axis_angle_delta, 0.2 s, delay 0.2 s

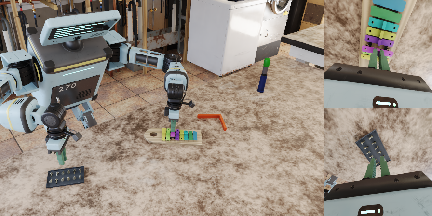R 549 -269 113, 0 0 -100, 75 -66 0, 14. L 585 271 57, -1 -1 -100, 75 -66 0, 7. Base. Camera 1482 -535 915, -66 54 -53, 62 78 3

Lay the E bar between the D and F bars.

right position: 0.0 0.0 0.0
left position: 0.0 0.0 -0.4; rotation: 0.57 -0.81 -0.13 0.1; gripper: 0.0
base: 0.0 0.0 0.0
